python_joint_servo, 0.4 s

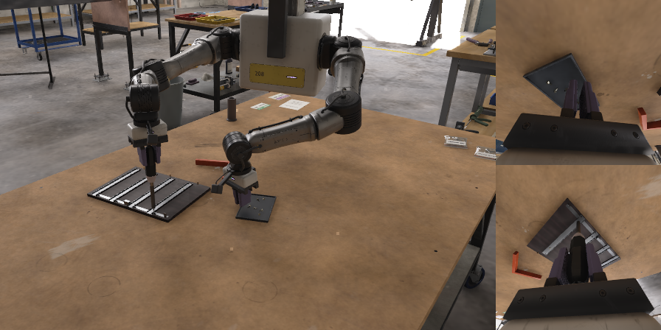R joints 79 20 -70 57 73 -97 -16, 684 -175 177, 1 0 -100, 77 -64 0, 27. L joints 76 15 -95 71 84 -84 29, 573 60 39, -12 7 -99, -47 -88 0, 9. Torso joints 282. Base. Camera 1660 472 705, -85 -31 -43, -35 94 2
right.servo_j([1.374, 0.344, -1.230, 0.987, 1.266, -1.686, -0.280])
right.gripper.move(0.027)
left.servo_j([1.323, 0.257, -1.657, 1.232, 1.460, -1.473, 0.509])
left.gripper.move(0.009)
torso.move(0.282)
base.move(0.000, 0.000, 0.000)

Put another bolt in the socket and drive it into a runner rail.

right.servo_j([1.369, 0.344, -1.231, 0.990, 1.263, -1.682, -0.278])
right.gripper.move(0.000)
